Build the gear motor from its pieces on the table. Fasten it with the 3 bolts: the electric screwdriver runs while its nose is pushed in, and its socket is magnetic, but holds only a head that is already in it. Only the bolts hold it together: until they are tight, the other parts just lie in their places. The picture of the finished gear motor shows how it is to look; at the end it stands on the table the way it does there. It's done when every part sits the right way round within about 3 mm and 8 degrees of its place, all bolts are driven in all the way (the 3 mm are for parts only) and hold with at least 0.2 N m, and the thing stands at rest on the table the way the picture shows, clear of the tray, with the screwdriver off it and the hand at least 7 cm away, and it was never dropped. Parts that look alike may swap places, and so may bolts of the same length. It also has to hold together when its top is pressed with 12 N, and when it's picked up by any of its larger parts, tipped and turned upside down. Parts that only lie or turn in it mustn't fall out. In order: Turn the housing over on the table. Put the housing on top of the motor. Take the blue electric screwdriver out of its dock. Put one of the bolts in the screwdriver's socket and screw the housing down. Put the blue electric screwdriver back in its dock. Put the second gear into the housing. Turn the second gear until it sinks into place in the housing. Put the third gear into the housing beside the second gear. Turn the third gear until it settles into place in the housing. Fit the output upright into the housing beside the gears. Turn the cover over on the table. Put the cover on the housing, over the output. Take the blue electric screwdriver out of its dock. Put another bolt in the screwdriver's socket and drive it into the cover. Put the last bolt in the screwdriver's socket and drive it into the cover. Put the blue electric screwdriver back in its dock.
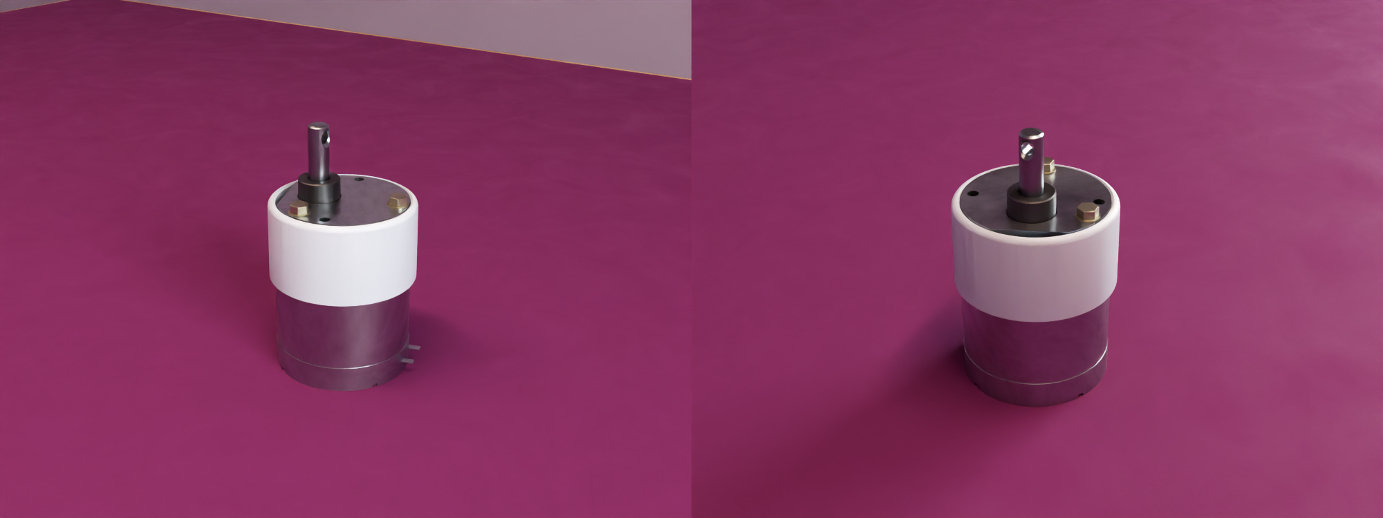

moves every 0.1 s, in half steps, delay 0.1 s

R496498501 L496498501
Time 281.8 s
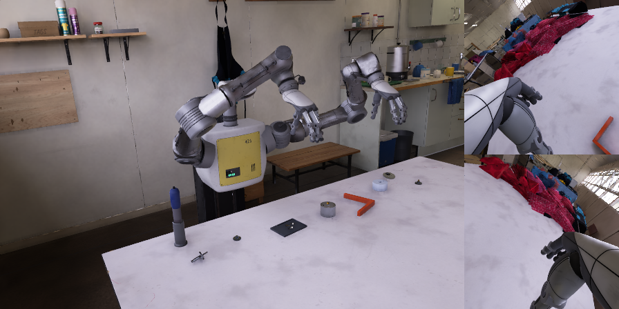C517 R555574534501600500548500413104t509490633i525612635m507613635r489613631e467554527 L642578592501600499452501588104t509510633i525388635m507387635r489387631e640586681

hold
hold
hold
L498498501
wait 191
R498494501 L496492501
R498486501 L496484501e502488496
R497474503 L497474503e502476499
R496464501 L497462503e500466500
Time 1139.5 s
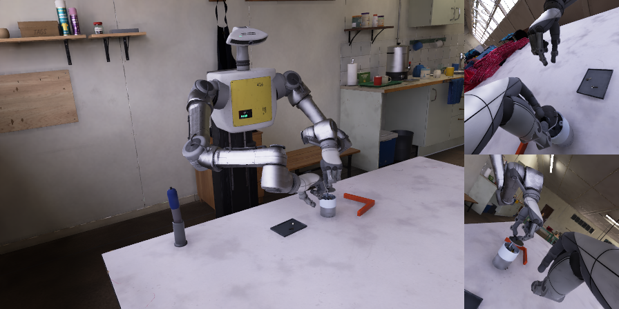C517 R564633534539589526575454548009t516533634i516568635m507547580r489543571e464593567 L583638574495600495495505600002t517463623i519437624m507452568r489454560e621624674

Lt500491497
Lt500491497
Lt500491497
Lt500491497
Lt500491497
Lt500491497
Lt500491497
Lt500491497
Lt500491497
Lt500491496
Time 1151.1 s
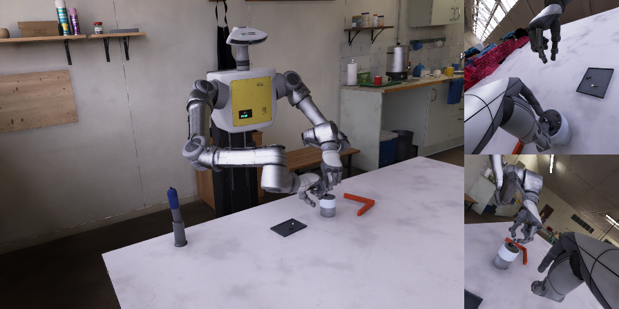C517 R564633534539589526575454548009t516533634i516568635m507547580r489543571e464593567 L583639574493600495494504600008t517467622i518432623m507453572r489455564e621625675

L534486504m500500506r500501505
L532494505m500500502r500501504
L524496504m500500502
Lm500500502
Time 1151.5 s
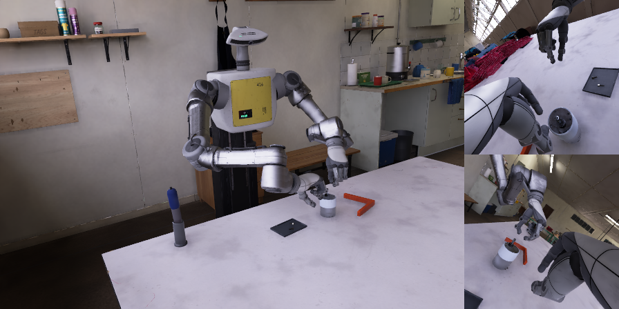C517 R564633534539589526575454548009t516533634i516568635m507547580r489543571e464593567 L589636574493600496494504600011t516469622i518430624m507453578r489456570e624623676

L504498502m500500502
hold
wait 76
Rt499497500i500505501m499499503r500500501
Rt497486502i500517502m499502518r500499510
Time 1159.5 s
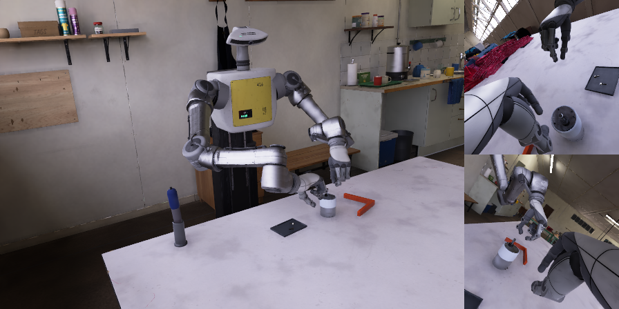C517 R564633534539589526575454548009t516533634i516568635m507547580r489543571e464593567 L591636574493600496494504600011t516469622i518430624m507453580r489456571e625622676

Rt495471502i502531502m497521543r499505535
Rt494464499i504535499m498546550r498539557
Rt496470496i506524498m498555536r498569548
Ri507515497m502546514r501564524
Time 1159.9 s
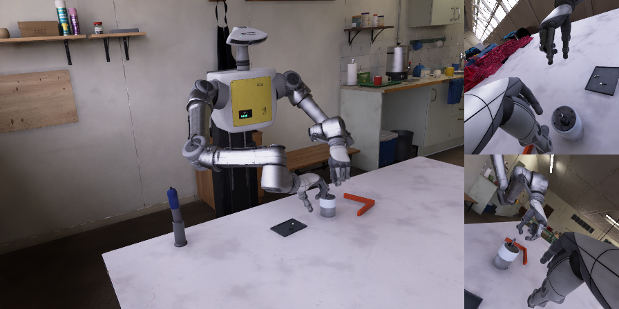C517 R564633534539589526575454548059t511506637i518598638m504565622r488548607e464593567 L591636574493600496494504600011t516469622i518430624m507453580r489456571e625622676

Rt499493498m502525502r501531503
Rm502512499r501511499
hold
hold
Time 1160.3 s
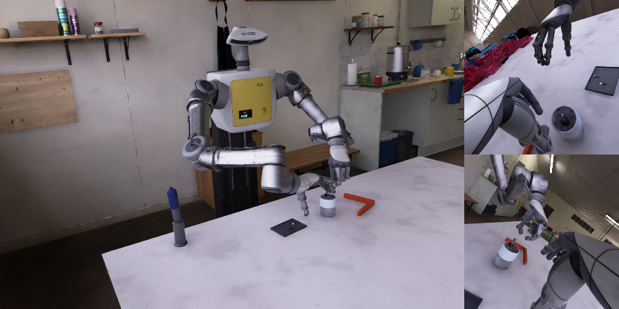C517 R564633534539589526575454548104t509490633i525612635m506611636r488609632e464593567 L591636574493600496494504600011t516469622i518430624m507453580r489456571e625622676

hold
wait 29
R495498504499502498500
R485498504494504499500
R469498507489508499500t500501500i500499500m500499500e448504503
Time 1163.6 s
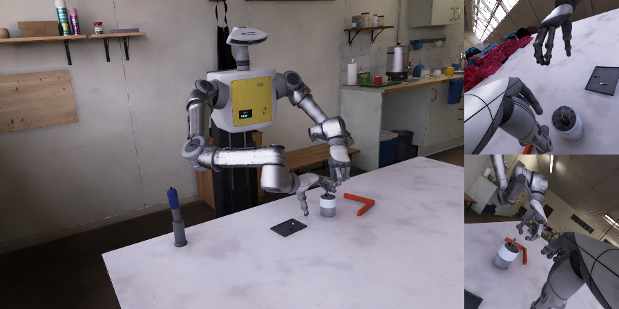C517 R564633535539589525575454547104t509490633i525613635m506613635r488613632e463594567 L591636574493600496494504600011t516469622i518430624m507453580r489456571e625622676

R451498509480516498500
R430500512473522496500t500502501i500498501m500498501r500499499
R414500518468526495500
R405500520463530496500m500498500r500498500
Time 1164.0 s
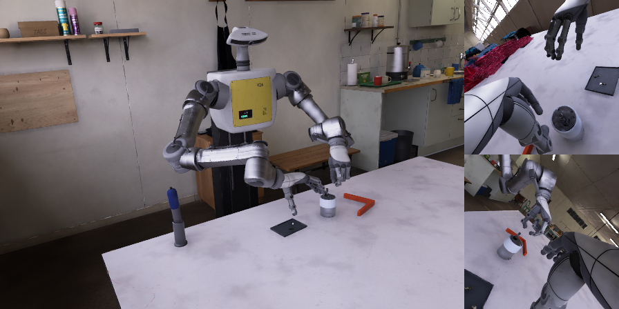C517 R553633535542590506580460545104t509491633i525611635m506612635r488612631e445595570 L591636574493600496494504600011t516469622i518430624m507453580r489456571e625622676

R404502521460532499500
R408502523462530500500i500498500m500498500r500498500
R417502521466526499500t500503501
R424504517468524502500t500510502i500495501m500496500
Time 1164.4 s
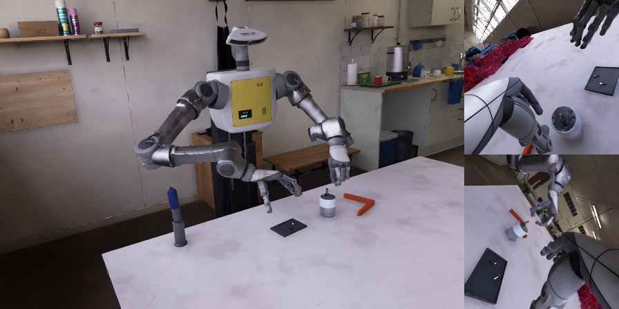C517 R533633538541587472589470536101t509492634i525609636m506609635r488610631e416594580 L590636575493600496494504600011t516469622i518430624m507453580r489456571e625622676

R430504515470524504500t500517503i500492502m500494500r500499500
R427504515470524504500t500516502
R422504514467526504500t499521501i499489502m500494500r500499500e458566601
R416506514464528506500t499515500i499492501r500498500 L500498503
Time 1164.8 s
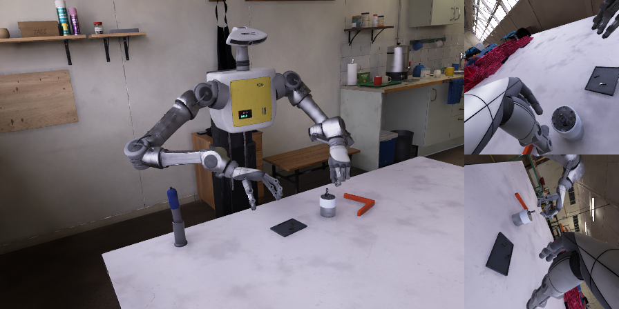C517 R517633539532579448594478526077t511509637i525601638m506604635r488609631e401598595 L591636574493600496494504600011t516469622i518430624m507453580r489456571e625622676

R412506515462532510500t498511498i499493500m500496500
R406506514462534513500t497499498i500499499r500498500
R402508512461536516500t496476497i501512497m500505500
R399512512461536516500t496477498m500505500r500498500
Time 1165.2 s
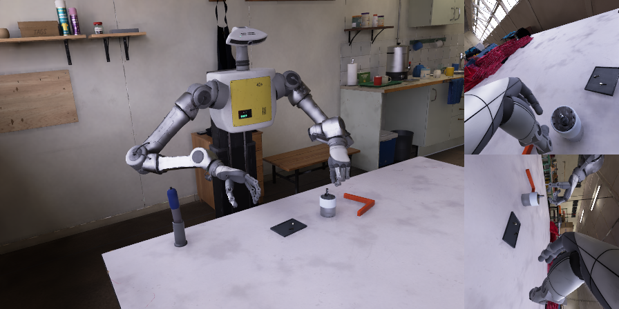C517 R498633541515564424599489510061t513519636i524594638m506599635r488607631e394612620 L590636575493600496494504600011t516469622i518430624m507453580r489456571e625622676

R399514515461536519500t498484498i501507498m500503500r500497500
R400514516462534520500t499495499i500501500m500501500r500498500e541566647
R405514512464534522500i500499500
R405514510464536522500
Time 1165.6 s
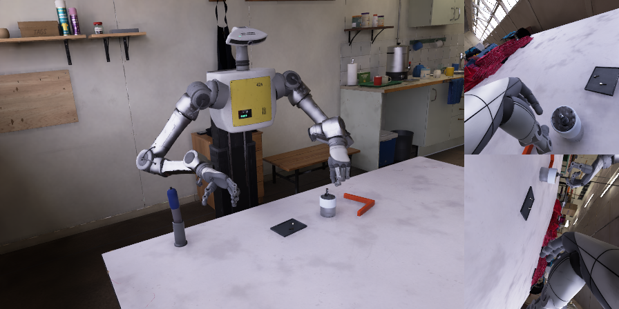C517 R477634544490542410599500489089t510499634i525604636m506604635r488604631e396625649 L590636574493600496494504600011t516469622i518430624m507453580r489456571e625622676

R407514508465536523500
R409514509468534524500
R418512507473530521500
R434510507478526518500
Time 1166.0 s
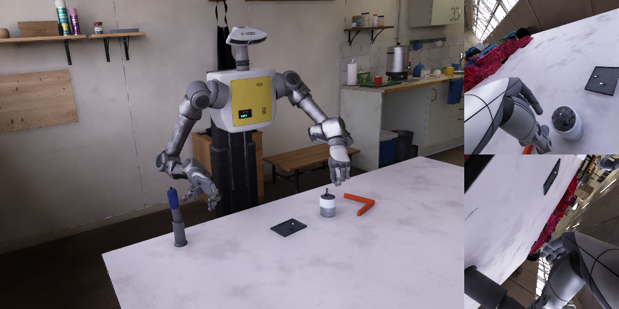C517 R458635545465517408594509466089t510498634i525603636m506604635r488604631e411634673 L590636575493600496494504600011t516469622i518430624m507453580r489456571e625622676

R454508506484518513500
R473508504491512508500
R487504503
R494502502498504501500
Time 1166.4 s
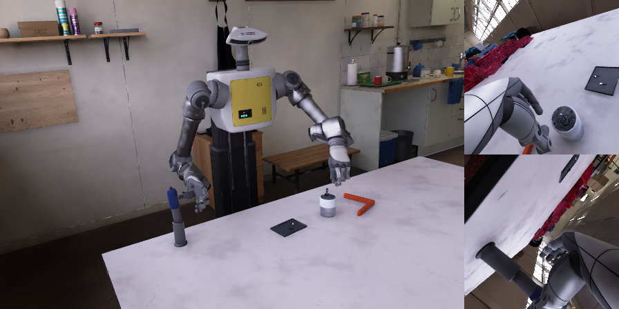C517 R449635546455505411589512455089t510498634i525603636m506604635r488604631e425639683 L591636575493600496494504600011t516469622i518430624m507453580r489456571e625622676

hold
hold
hold
hold
R503500500e488498492
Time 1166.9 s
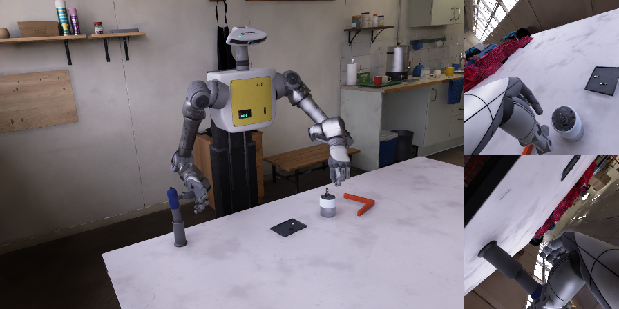C517 R448635546454505412588512454089t510498634i525603636m506604635r488604631e427639684 L590636575493600496494504600011t516469622i518430624m507453580r489456571e625622676

R506502498503498500500
R505504496506498501500e438482468
R505504496508500501500e412470455
Re398458446
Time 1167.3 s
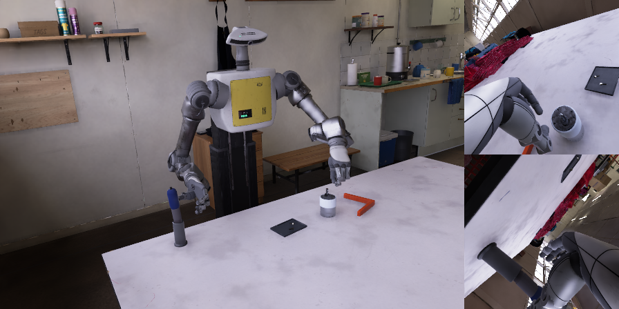C517 R449636545454506411588513455089t510498634i525603636m506604635r488604631e421638681 L591636575493600496494504600011t516469622i518430624m507453580r489456571e625622676

R500500500501502502500e396448440
R497498503498502501500e401440438
R495494504496500498500e414438441
R495492507495498497500e430444451
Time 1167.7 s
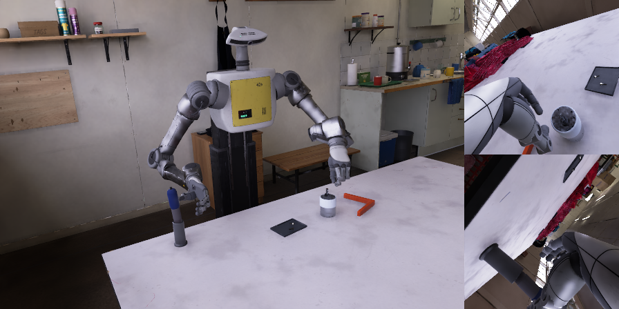C517 R449637545453507412587515454089t510498634i525603636m506604635r488604631e401628670 L590636574493600496494504600011t516469622i518430624m507453580r489456571e625622676

R495492507494498499500e451458462
Re473476476
R500496503499500498500
R501498502499500498500
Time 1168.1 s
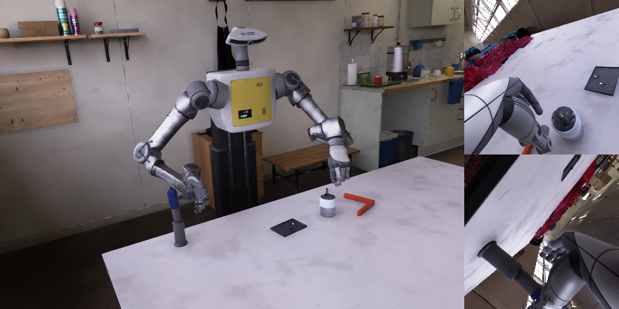C517 R449635546453505412588512454089t510498634i525603636m506604635r488604631e390619662 L590636574494600496494504600011t516469622i518430624m507453580r489456571e625622676

hold
hold
hold
hold
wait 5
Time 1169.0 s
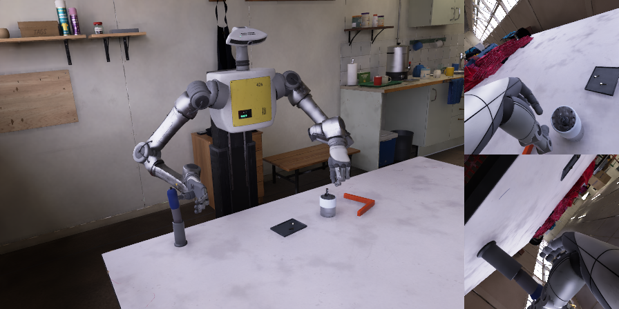C517 R449635546453505412588511454089t510498634i525603636m506604635r488604631e390619662 L590636574493600496494504600011t516469622i518430624m507453580r489456571e625622676

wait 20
R496496495
R490496485
R482498471
R476498458
R473498447e490488459
